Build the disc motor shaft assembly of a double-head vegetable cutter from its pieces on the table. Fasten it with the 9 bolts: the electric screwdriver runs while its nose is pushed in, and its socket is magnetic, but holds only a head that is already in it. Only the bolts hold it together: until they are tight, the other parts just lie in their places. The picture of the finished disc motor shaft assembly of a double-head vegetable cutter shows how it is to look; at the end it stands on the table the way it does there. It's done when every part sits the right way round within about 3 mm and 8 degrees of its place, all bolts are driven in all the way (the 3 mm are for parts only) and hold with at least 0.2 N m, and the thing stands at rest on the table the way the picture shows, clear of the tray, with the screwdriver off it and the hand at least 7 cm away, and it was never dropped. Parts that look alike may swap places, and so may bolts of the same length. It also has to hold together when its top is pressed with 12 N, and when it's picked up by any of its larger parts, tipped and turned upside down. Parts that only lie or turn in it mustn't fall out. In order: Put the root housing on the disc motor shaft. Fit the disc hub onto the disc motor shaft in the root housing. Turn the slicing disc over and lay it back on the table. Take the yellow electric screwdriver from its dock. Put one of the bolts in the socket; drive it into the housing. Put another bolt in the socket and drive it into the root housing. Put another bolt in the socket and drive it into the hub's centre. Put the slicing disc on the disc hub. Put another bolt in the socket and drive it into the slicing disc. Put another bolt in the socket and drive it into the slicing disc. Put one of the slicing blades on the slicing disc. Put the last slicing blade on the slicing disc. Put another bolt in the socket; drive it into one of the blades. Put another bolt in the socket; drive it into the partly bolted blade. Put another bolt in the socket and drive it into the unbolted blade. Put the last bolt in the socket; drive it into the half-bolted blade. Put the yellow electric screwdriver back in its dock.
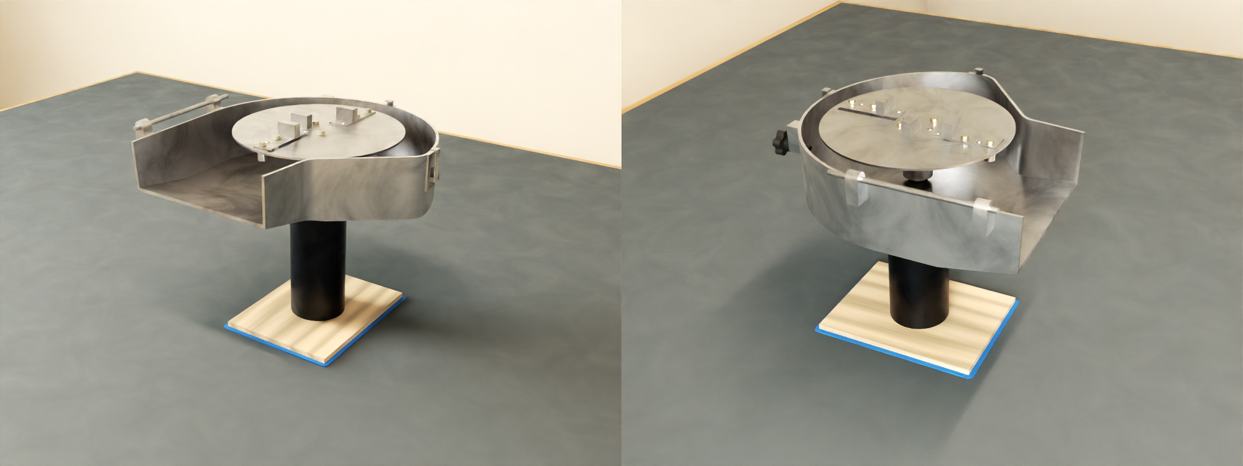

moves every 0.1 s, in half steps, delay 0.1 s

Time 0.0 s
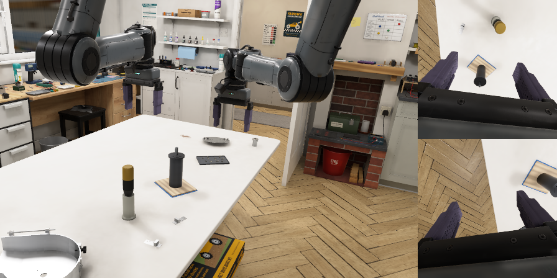C520 R520584513501600500408501540094e550527428 L450571504500600500408500540094e431522417

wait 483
L501498504501504501500
L502496511504508502500
L505494520505516503500
L508492527508524506500
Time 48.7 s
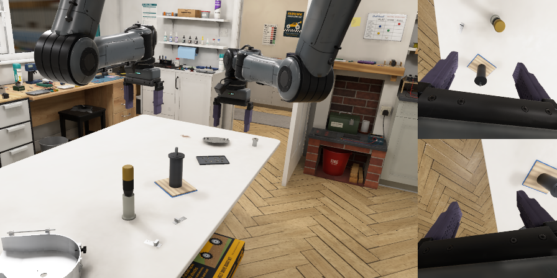C520 R520584513501600500408501540094e550527428 L451570505499600501410499543094e430522417

L512488535512530508500
L513484539514536509500
L517484543515542511500e449500543
L520482544516548512500
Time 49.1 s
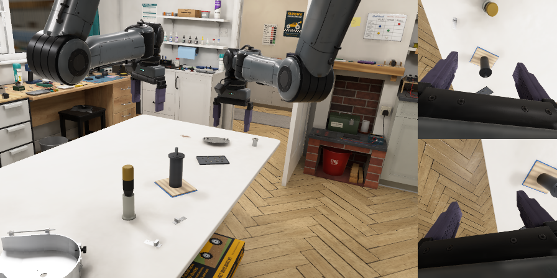C520 R520584513501600500408501540094e550527428 L453568512494599510422489562094e423523423

L522482542516554515500
L528482540516558518500
L526484535516560521500e431482567
L524488530514562522500
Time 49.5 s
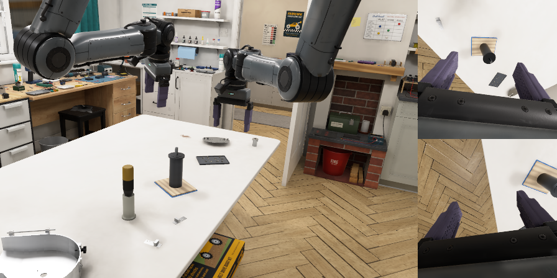C520 R520584513501600500408501540094e550527428 L458564522490596526455472585094e410522436

L520492522513566523500
L516496515511566525500
L508500509508564527500
L498506504505564530500
